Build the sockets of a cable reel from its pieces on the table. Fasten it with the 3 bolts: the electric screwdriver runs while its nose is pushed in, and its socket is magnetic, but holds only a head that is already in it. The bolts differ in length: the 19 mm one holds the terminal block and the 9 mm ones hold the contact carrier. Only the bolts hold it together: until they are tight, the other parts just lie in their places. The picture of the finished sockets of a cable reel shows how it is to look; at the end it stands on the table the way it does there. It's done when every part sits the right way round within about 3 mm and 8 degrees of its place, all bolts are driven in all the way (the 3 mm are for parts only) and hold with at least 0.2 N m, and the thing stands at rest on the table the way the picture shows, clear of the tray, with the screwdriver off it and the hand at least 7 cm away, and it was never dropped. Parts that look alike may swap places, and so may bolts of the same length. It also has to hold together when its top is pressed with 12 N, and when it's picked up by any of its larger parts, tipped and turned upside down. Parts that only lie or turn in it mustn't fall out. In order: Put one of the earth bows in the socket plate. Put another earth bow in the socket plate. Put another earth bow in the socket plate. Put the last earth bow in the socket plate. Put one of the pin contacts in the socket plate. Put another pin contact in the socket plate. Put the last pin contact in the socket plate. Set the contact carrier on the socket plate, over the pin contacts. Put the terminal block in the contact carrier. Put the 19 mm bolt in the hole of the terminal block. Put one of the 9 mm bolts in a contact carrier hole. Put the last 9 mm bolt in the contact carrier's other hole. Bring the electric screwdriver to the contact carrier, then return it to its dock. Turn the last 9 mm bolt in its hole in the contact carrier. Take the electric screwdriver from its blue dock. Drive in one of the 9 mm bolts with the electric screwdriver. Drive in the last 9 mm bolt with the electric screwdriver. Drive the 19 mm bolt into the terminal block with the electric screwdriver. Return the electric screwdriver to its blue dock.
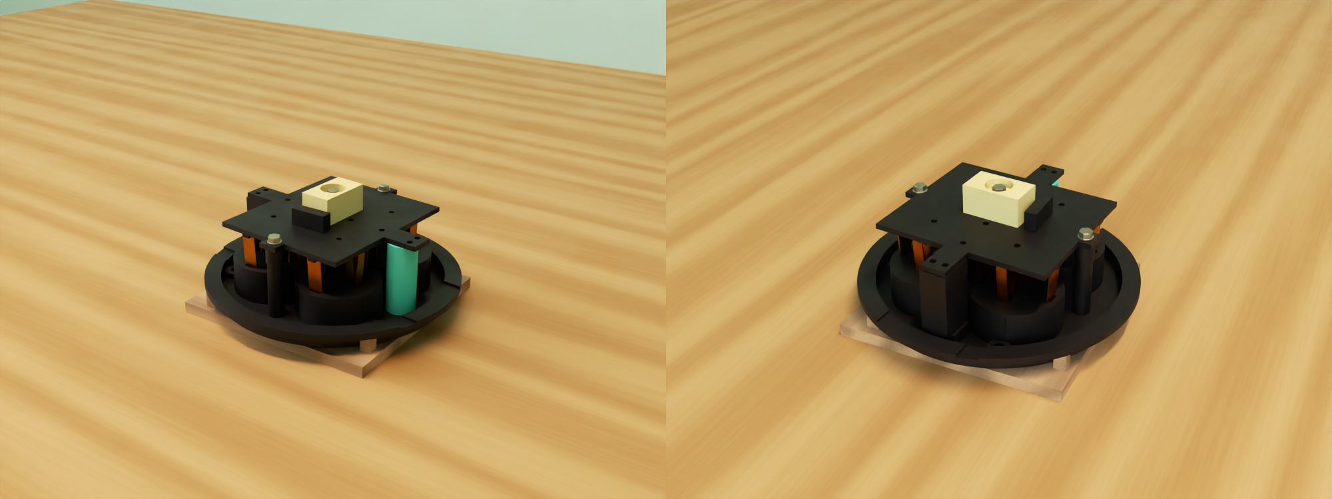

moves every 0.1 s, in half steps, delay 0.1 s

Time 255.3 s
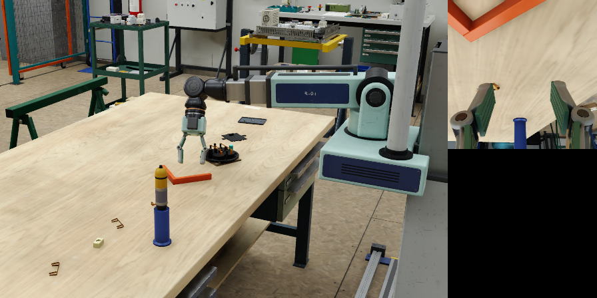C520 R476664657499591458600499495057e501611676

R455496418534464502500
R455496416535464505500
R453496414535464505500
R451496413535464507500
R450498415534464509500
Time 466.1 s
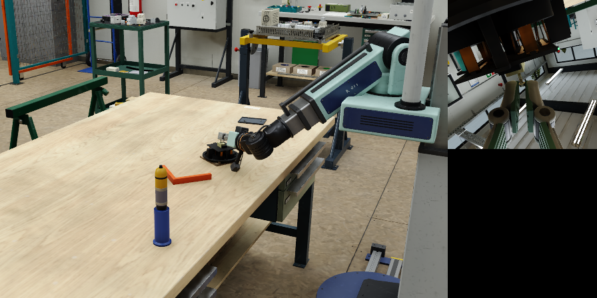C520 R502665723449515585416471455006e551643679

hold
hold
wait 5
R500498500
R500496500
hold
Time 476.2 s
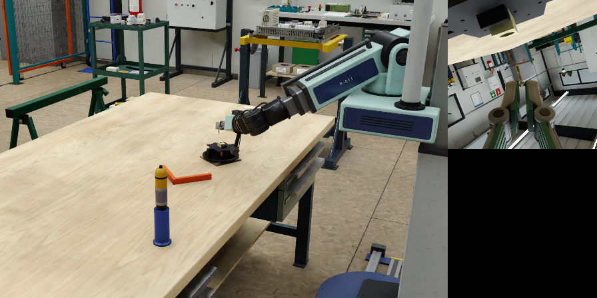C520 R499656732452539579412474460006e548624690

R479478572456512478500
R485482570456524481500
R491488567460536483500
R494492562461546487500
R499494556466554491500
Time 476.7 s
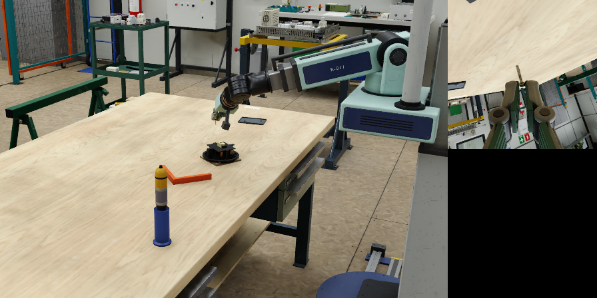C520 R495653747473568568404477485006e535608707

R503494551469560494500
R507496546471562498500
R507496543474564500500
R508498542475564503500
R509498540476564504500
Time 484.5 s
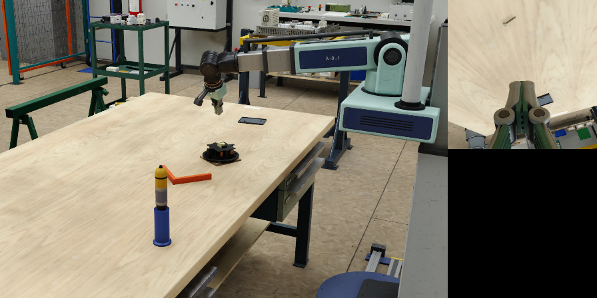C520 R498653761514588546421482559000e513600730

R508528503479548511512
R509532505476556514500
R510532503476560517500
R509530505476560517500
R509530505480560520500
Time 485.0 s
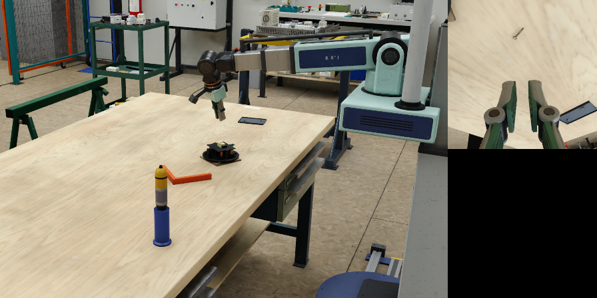C520 R499659762519595525450487586012e512602742

R509532505481560521500
R509532505483562525500
R506530505485560526500
R506528505489556524500
R506526505491550521500
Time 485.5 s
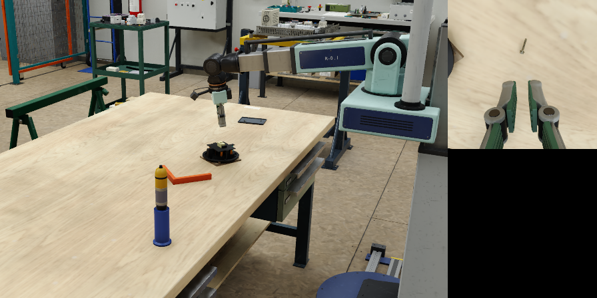C520 R501665763509599505494495600012e519605751

R505520504495540516500
R503514502497528513500
hold
hold
hold
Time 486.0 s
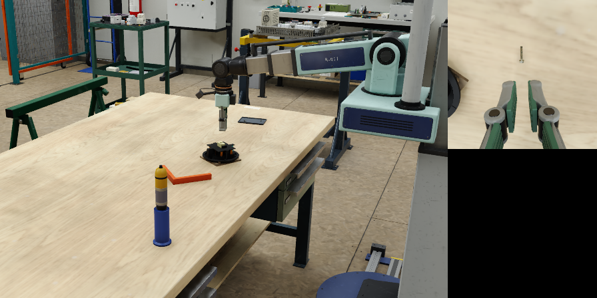C520 R502669764500600501518499598012e524607753

hold
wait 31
R500510500
R499530502500502500500
R497558500499504502500
R498574499500504503500
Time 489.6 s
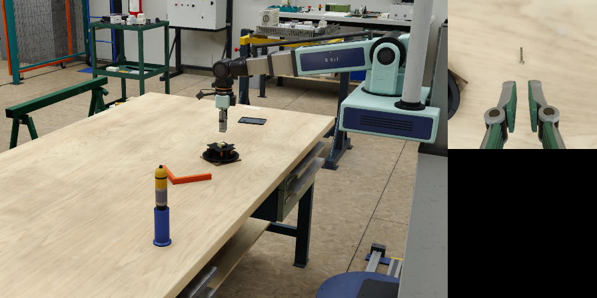C520 R502672764500600501518499598012e524611753

R498574499500504503500
R501552498
R500528500
hold
hold
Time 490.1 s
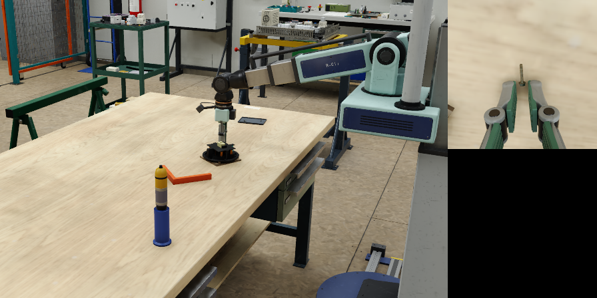C520 R502683764498600501520499598012e524620753

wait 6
R500500500500500500488
hold
hold
hold
hold
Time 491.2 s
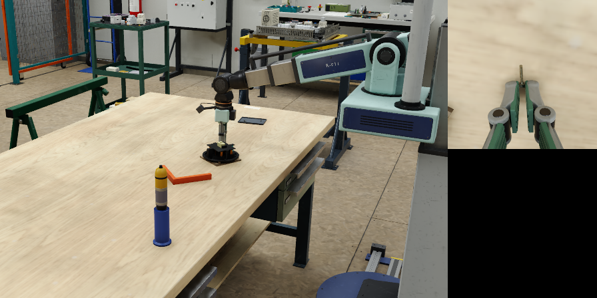C520 R502683764498600501520499598006e524620753

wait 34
R500498500
R501488498
R500472497500504500500
R501450493501516498500
R499434489500530497500
R501424483500546497500
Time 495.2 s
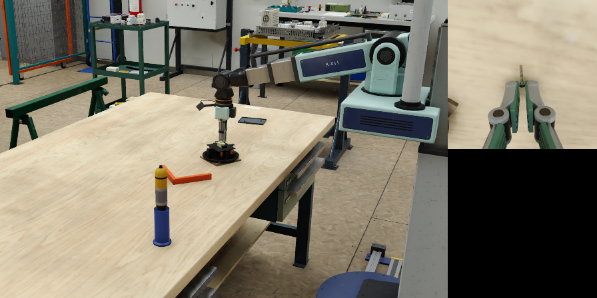C520 R502678763499600502525499597006e524613752

R502422478498558496500
R501424476498564496500
R500430474495566493500
R501438473492564491500
R501446470487564487500
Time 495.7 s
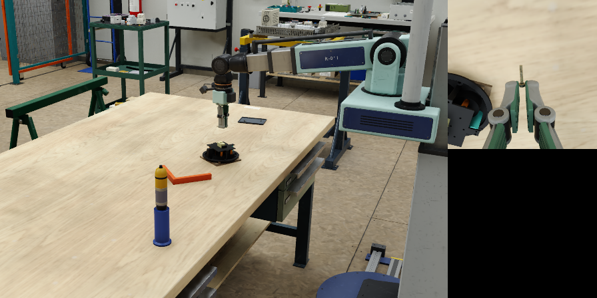C520 R502662759502600499563499577006e523600749

R500454467481562485500
R500464464475562483500
R501472463471560482500
R500480462467558484500
R500488462461554485500
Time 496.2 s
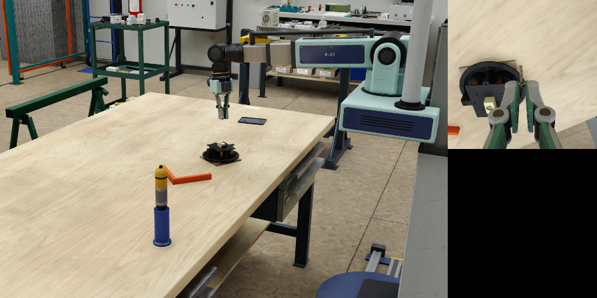C520 R503653751510598481591499541006e520595753

R500494462459552488500
R498496460453550491500
R498498460451548494500
R498500460448546498500
R498504460447542499500
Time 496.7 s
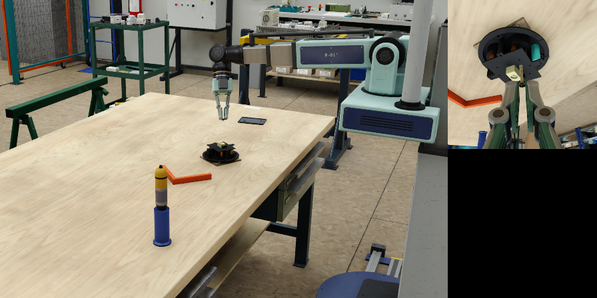C520 R503652742503585448600499505006e523601761

R497508462445538505500
R499512463444532507500
R499514466441526510500
R498518468440520511500
R498520470439514513500
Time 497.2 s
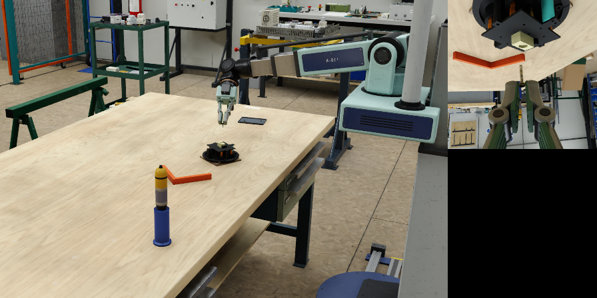C520 R502654734484557419598499480006e532618768

R499522472440508514500
R499522476443506514500
R499524479452504513500
R498524486465502508500
R499522492481502505500
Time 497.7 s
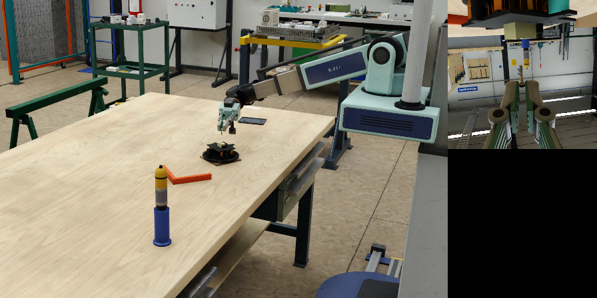C520 R502659728475518405597499475006e535640770

R500514497
R501508498497500500500
hold
hold
hold
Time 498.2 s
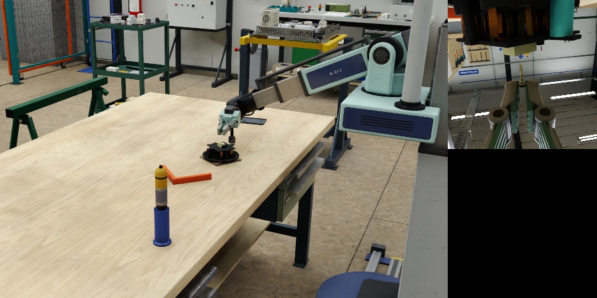C520 R502662728475512404597498474006e535644770

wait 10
R500504500
R498512499499498502500
R498522499497496500500
R498520499
R500514500
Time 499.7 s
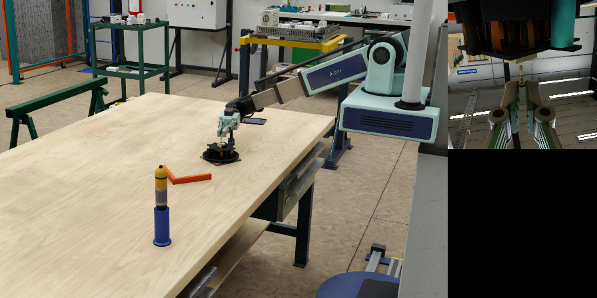C520 R502664728476511403597498476006e533647770

hold
hold
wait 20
R500502500
R500506500
R500508500
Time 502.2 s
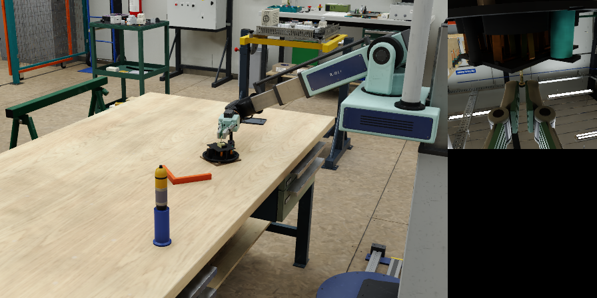C520 R502665728476511403597498476006e533648770

hold
hold
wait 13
R501506498501500498500
R500512497504502498500
R500516497507504498500
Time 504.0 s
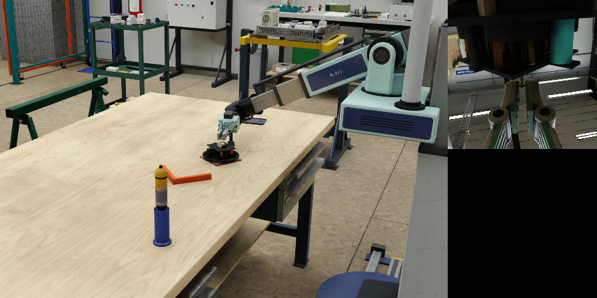C520 R502666727476511403597498476006e533649770

R498512499
hold
hold
hold
R500500500
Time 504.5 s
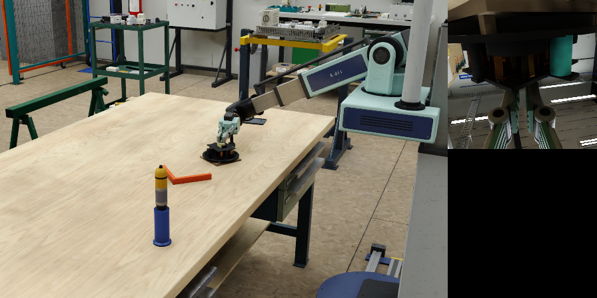C520 R502668727475514404597498474006e534649769

hold
R500500500500500500514
R500500500500500500506
hold
hold
hold
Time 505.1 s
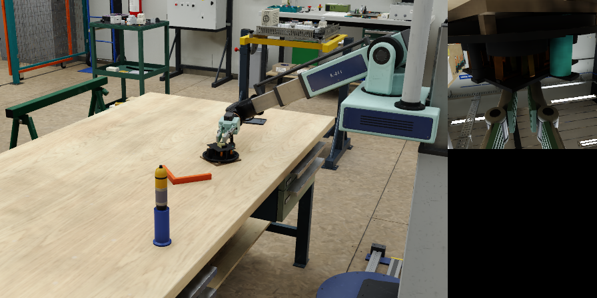C520 R502668727475514404597498474012e534649769

hold
hold
hold
hold
hold
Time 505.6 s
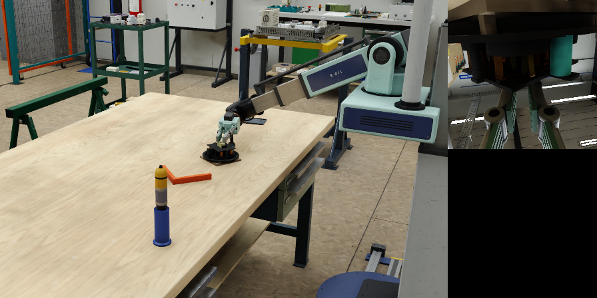C520 R502668727475514404597498474012e534649769

hold
hold
hold
hold
hold
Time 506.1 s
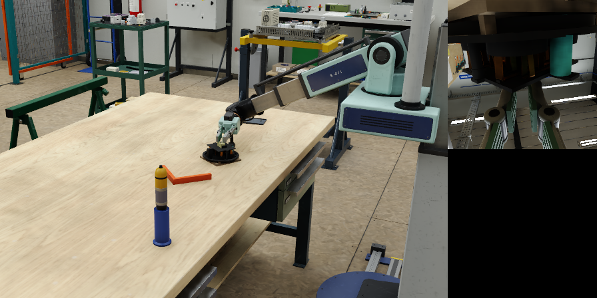C520 R502668727475514404597498474012e534649769

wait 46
R500496500
R500486500
R502474507503502500500
R507464526512506497500
R516464551523512493500
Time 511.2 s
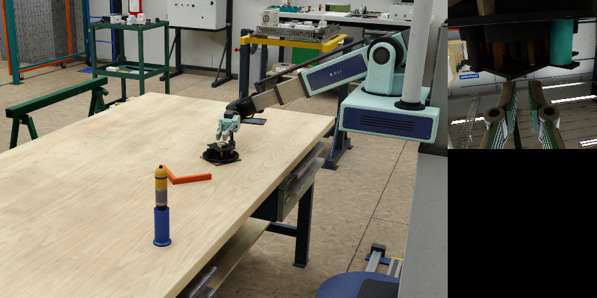C520 R502665729474516405596498473012e535644770

R523476574534520489500
R529490589542524485500
R532500599548526482500
R531504603547526479488
R531506606547528476500
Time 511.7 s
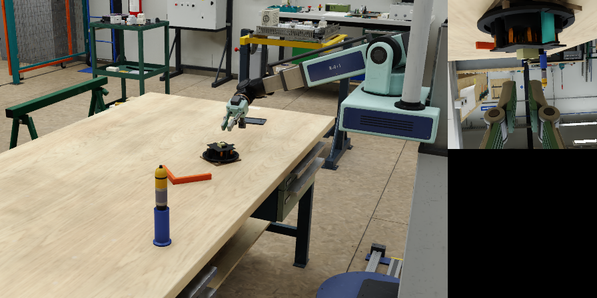C520 R508662747463546419591498458012e546627778

R533508607547528476500
R535508607547528473500
R535506607546528470500
R537506608543528468500
R537506608543528465500
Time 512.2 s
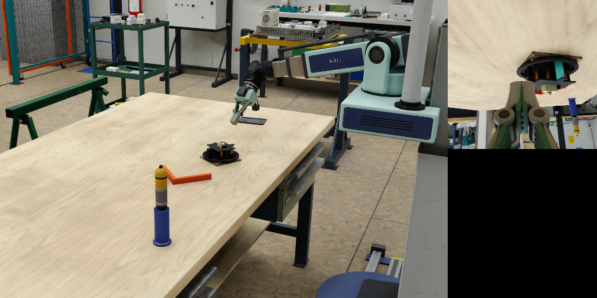C520 R515663770462576448579498439000e554614782

R537506608541528464500
R536504610541528464500
R536504610540528463500
R536502610538528459500
R537504608536528457500
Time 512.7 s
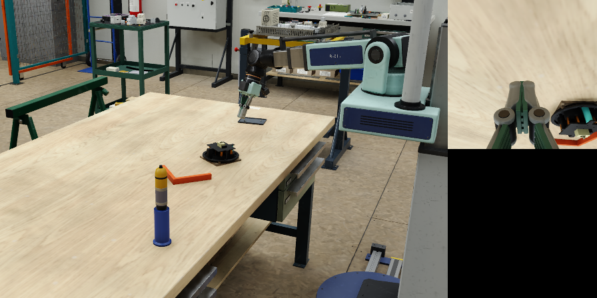C520 R523664793478595479565498424000e553605787

R537504608535528456500
R537502608533528455500
R537502608530530452500
R537502608527530453500
R535502607526528451500
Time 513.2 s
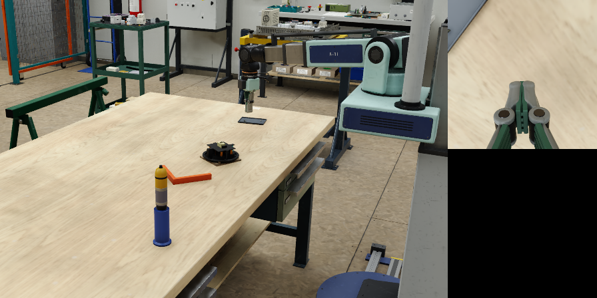C520 R531664816508600503547499412000e543604796

R535502607524528450500
R535504604521528451500
R534508598517526452500
R530512582514522460500
R519520553509514472500
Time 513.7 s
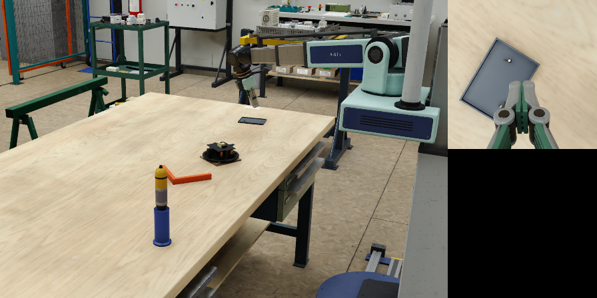C520 R539665837542590512528499404000e531610812

R510522526505508484500
R504516508
hold
hold
R500502500
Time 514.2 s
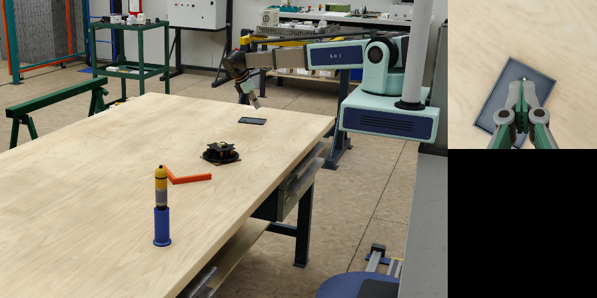C520 R540668840549586512525499403000e529614815

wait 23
R503504502
R508508503
R516518505500502500500
R526526505
R532534508500504500500
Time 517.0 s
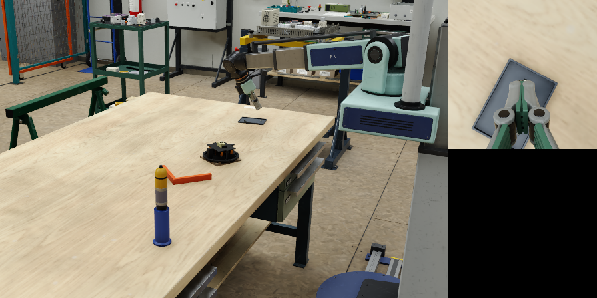C520 R542670841549586512524499403000e531616816

R532538508
R526544505
R518546504
R509538502
R503526502
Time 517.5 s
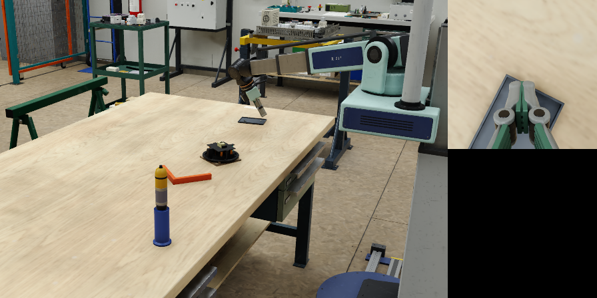C520 R547679842549586511523499403000e535624818

R497514500
R496506499
R488502496
R484500495
R478500495
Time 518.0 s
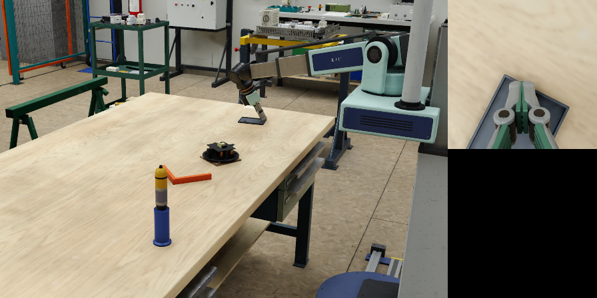C520 R546681842549586511523499403000e534626817

R477500494
R481502495
R485500496
R494494498
R497484500
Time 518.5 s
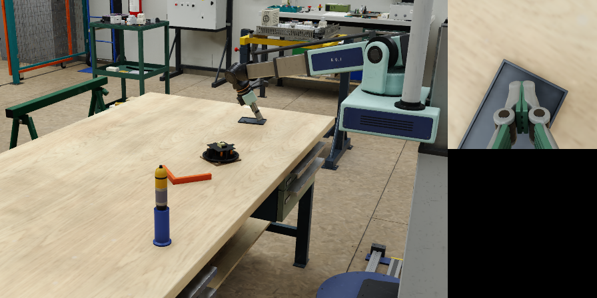C520 R542681841549586511523499403000e530625817

R491472498
R479466494
R473470492
R472478493
R482486496
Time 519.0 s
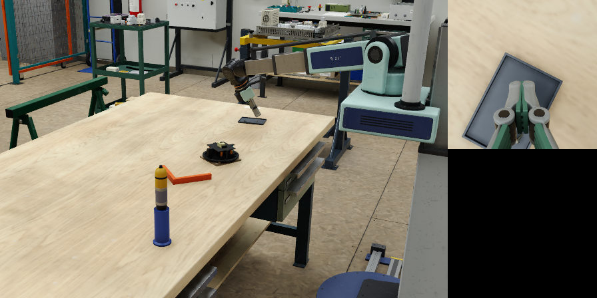C520 R539676840549586511523499403000e527620816

hold
hold
hold
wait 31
R500500500499494504500
R500498500498486509500
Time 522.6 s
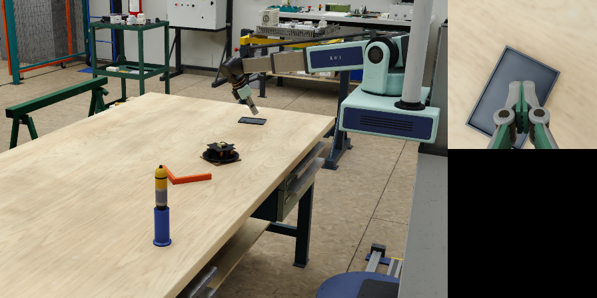C520 R537674840549587511524499403000e526620816

R501494498496472515500
R503490500491460521514
R506488499487450526512
R506486499485444529500
R506484499483440528500
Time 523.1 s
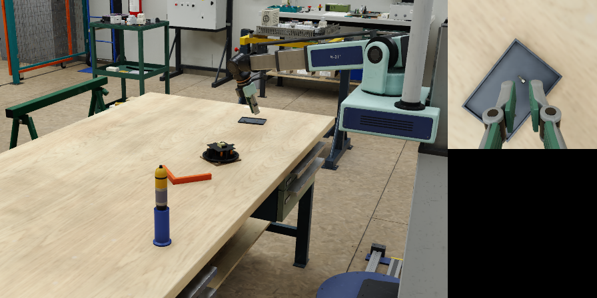C520 R538673840531594516551498414012e537614812

R505484497481438528500
R507484498477438525500
R508486496476440524500
R507486498475442519500
R505488497476448517500
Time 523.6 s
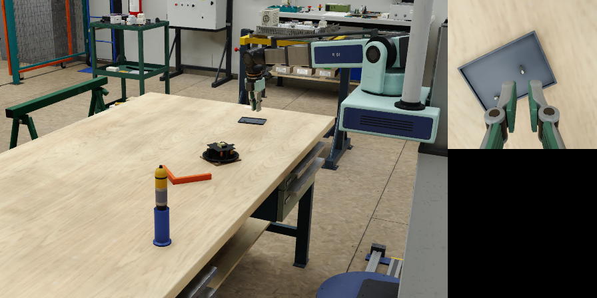C520 R540669839507599509583499445012e550609814

R504490498481460511500
R502494497487474507500
R501496498492486504500
hold
hold
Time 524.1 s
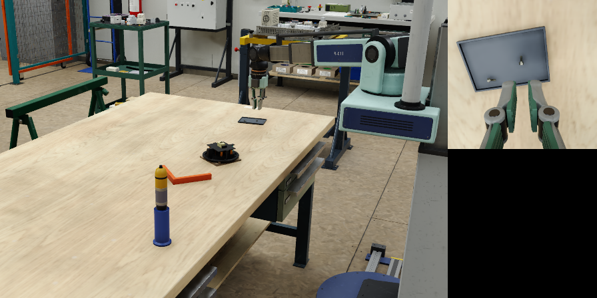C520 R540668839500600500593500462012e554607818

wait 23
R500502500
R500512500
R500536500
R499564502501500498500
R499580502
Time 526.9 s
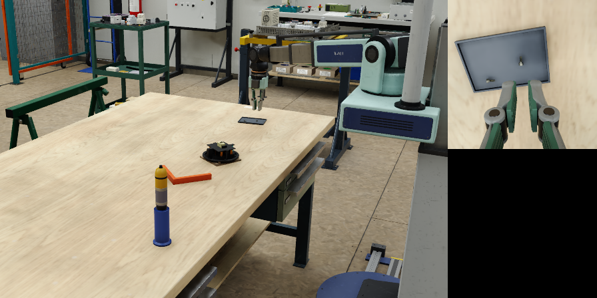C520 R540671839501600500593499462012e554611819

R500572500
R501546498
R501522498
hold
hold
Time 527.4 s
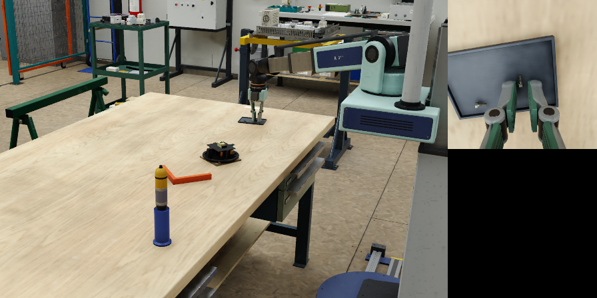C520 R540683839501600500593499462012e553620819

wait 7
R497500500500502500500
hold
hold
hold
hold
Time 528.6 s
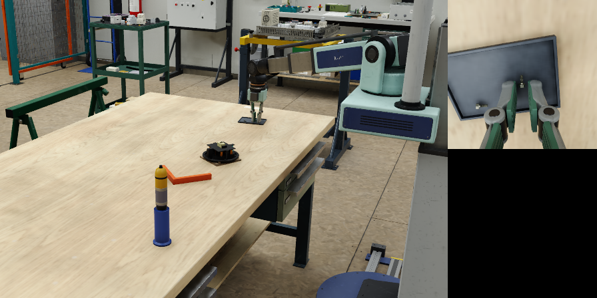C520 R540683839501600500592499461012e553620819

hold
hold
hold
hold
hold
R500500500500500500488
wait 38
R500498500
R500490500
R498478496499500502500
